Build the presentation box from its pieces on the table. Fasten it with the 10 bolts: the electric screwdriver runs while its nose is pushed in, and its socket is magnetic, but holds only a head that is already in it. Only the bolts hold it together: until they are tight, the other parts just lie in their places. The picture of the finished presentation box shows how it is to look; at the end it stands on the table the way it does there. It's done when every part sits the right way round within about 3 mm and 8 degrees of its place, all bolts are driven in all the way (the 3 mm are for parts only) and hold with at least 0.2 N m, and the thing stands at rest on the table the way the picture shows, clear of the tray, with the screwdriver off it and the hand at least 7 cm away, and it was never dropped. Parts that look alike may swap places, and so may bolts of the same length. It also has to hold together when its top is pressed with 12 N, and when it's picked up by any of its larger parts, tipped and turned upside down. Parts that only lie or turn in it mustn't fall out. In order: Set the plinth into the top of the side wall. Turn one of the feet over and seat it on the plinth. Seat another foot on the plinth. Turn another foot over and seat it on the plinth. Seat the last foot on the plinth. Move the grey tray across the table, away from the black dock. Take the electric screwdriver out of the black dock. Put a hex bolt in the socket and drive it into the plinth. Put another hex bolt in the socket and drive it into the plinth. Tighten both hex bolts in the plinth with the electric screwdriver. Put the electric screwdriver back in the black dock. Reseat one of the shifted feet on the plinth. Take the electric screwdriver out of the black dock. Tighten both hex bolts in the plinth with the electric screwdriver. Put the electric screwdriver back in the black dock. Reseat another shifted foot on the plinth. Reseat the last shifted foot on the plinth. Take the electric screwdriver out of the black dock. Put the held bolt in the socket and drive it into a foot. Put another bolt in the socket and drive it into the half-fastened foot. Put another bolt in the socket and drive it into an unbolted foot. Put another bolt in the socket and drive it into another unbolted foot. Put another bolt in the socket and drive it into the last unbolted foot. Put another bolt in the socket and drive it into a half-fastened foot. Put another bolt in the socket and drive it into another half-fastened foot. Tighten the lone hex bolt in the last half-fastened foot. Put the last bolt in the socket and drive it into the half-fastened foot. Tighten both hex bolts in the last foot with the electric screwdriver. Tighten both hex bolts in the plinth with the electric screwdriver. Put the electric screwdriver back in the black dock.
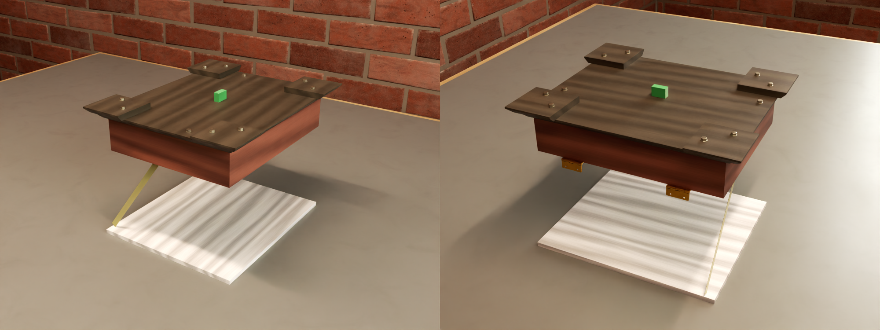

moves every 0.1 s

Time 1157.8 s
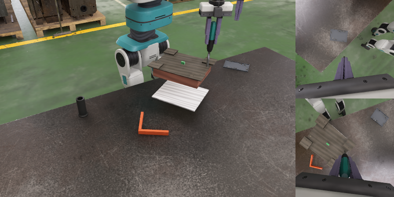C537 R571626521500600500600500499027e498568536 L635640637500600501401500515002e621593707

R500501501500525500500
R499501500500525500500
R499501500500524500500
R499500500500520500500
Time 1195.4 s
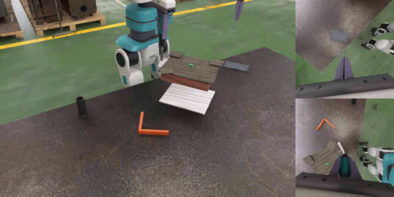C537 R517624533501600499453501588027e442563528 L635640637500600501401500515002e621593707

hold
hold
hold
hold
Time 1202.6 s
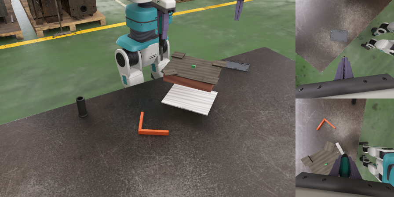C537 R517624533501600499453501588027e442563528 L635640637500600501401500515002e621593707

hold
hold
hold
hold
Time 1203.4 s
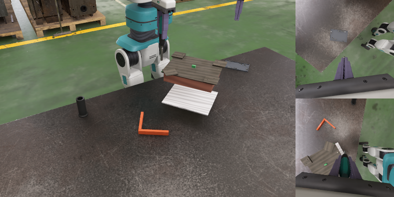C537 R517624533501600499453501588027e442563528 L635640637500600501401500515002e621593707

hold
hold
hold
hold
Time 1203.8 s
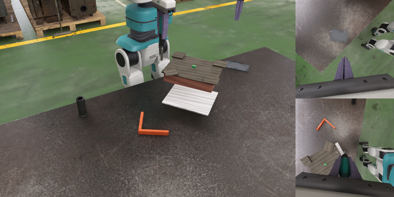C537 R517624533501600499453501588027e442563528 L635640637500600501401500515002e621593707

hold
hold
hold
hold
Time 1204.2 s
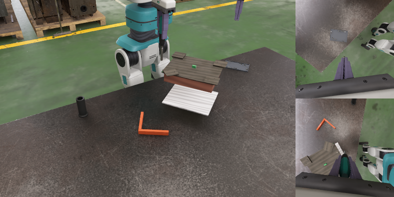C537 R517624533501600499453501588027e442563528 L635640637500600501401500515002e621593707

hold
R500496500
R499492499
R499488499
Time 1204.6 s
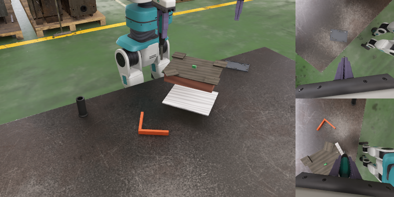C537 R517622533500600499453501588027e442562528 L635640637500600501401500515002e621593707

R500487499
R500488499
R500491500
hold
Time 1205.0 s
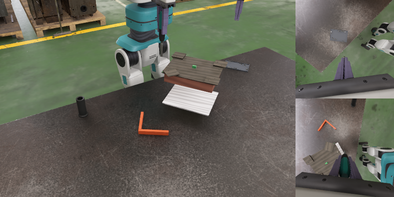C537 R517618533501600499453501588027e442561528 L635640637500600501401500515002e621593707

hold
hold
hold
hold
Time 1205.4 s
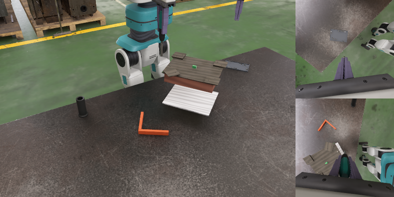C537 R517618533501600499453501588027e442561528 L635640637500600501401500515002e621593707

hold
hold
hold
hold
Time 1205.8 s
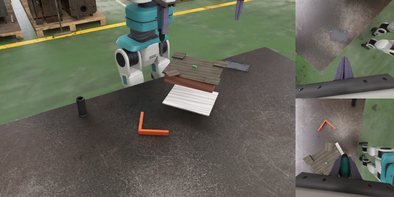C537 R517618533501600499453501588027e442561528 L635640637500600501401500515002e621593707

hold
hold
hold
hold
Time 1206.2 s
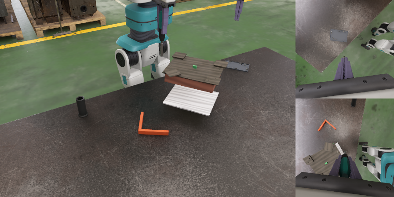C537 R517618533501600499453501588027e442561528 L635640637500600501401500515002e621593707

hold
hold
hold
hold
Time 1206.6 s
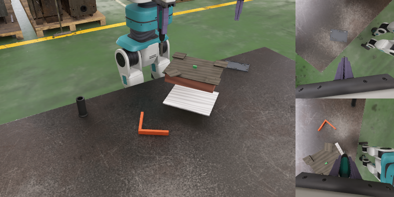C537 R517618533501600499453501588027e442561528 L635640637500600501401500515002e621593707

hold
hold
L500500501 B500500504
R505499501500499500500 L500500506500499500500 B500500515
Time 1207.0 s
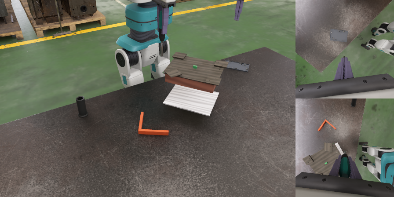C537 R517618533501600499453501588027e442561528 L635640638500600501401500515002e621593708

R513499503500497500500 L501500516500497500500 B500500530
R521499506500495501500 L502500525499495500500 B500500544
R524498508500494501500 L501500529499494500500 B500500556
R522498508500494500500 L498500527500494501500 B500500564
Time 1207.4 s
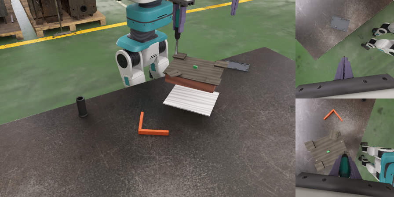C537 R539618539499600500437500578027e467559523 L634640665500600501400500496002e607590732

R517499507500495499500 L497500521500496501500 B500500568
R510499505 L496500514500497500500 B500500568
R504499503 B500500564
R498499499 L500500498501501500500 B500500557
